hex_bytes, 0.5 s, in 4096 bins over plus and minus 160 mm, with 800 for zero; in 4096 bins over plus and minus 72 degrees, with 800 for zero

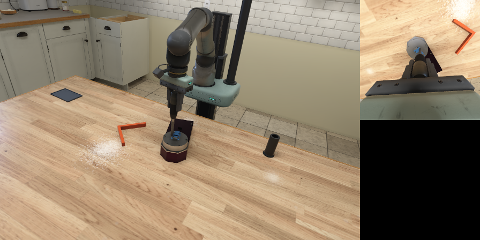R 12 398 728, 0 100 -1, -79 1 61, 30. Base. Camera 617, 4 53 85, 100 -8 0

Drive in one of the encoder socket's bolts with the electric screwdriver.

7ED7E1834800800800FCD800800800
